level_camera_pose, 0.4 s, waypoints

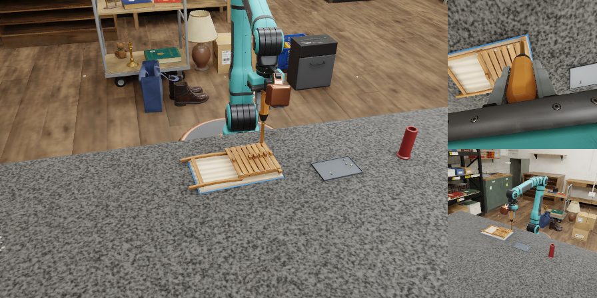R 137 673 1179, 1 100 0, 96 0 28, 31. Base. Camera 855, 0 58 81, 100 0 0
R534668545501600500596500528031 B500500500

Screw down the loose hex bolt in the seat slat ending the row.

R534662544500600500596500528021
